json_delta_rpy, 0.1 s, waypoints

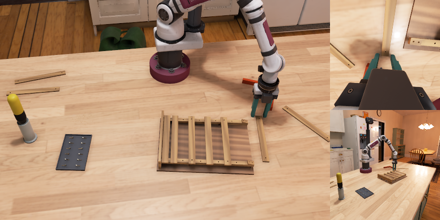R 302 293 14, 0 0 -100, -18 -98 0, 34. Camera 1131 -171 995, -67 9 -74, 13 99 0

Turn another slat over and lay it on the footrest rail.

{"arm": {"position": {"x": 0.0, "y": 0.1, "z": 1.9}, "rotation": {"roll": -0.1, "pitch": -0.9, "yaw": 0.0}}}
